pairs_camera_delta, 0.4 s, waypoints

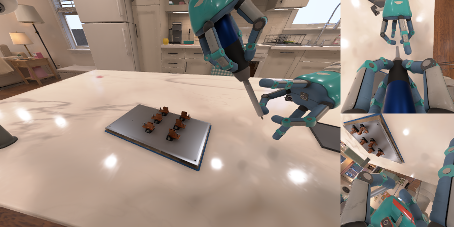R 217 7 253, -81 54 24, 12 55 -83, 14, tips 0 -14 112, 95 0 109, 0 14 111, -91 0 113. L 125 -100 215, 59 76 30, 54 -9 -84, 23, tips 0 20 121, 17 0 122, 0 -17 122, -19 0 122. Base. Camera 262, 0 -83 -56

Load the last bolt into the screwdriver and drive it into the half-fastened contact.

R: position x=+45 y=-7 z=-22 rotation rx=+1.8 ry=+7.1 rz=-10.5 grip=-1 thumb thumb_x=+0 thumb_y=+0 thumb_z=+0 index index_x=+2 index_y=+0 index_z=-2 middle middle_x=+0 middle_y=-1 middle_z=-1 ring ring_x=-5 ring_y=+0 ring_z=-4 | L: position x=-22 y=-30 z=+11 rotation rx=+2.0 ry=+0.1 rz=+2.5 grip=-15 thumb thumb_x=+0 thumb_y=-27 thumb_z=-19 index index_x=-39 index_y=-2 index_z=-34 middle middle_x=+1 middle_y=+39 middle_z=-34 ring ring_x=+40 ring_y=-2 ring_z=-34 | base forward=+0 left=+0 turn_left=+0.0
